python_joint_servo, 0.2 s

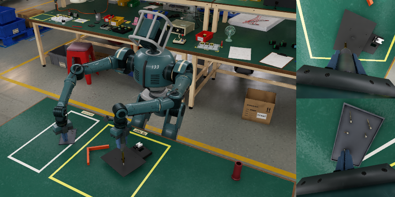R joints 88 38 -118 60 -75 65 134, 568 -335 15, -1 0 -100, -91 42 0, 2. L joints 91 15 -85 54 -92 95 -62, 601 121 192, 0 -1 -100, -98 18 0, 37. Torso joints 351. Base. Camera 1550 816 1202, -74 -42 -53, -49 87 -1
right.servo_j([1.542, 0.662, -2.062, 1.046, -1.317, 1.129, 2.338])
right.gripper.move(0.002)
left.servo_j([1.595, 0.268, -1.485, 0.936, -1.601, 1.658, -1.078])
left.gripper.move(0.037)
torso.move(0.351)
base.move(0.000, 0.000, 0.000)

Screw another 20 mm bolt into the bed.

right.servo_j([1.542, 0.662, -2.063, 1.048, -1.318, 1.128, 2.339])
right.gripper.move(0.000)
left.servo_j([1.592, 0.268, -1.487, 0.937, -1.603, 1.655, -1.077])
left.gripper.move(0.000)
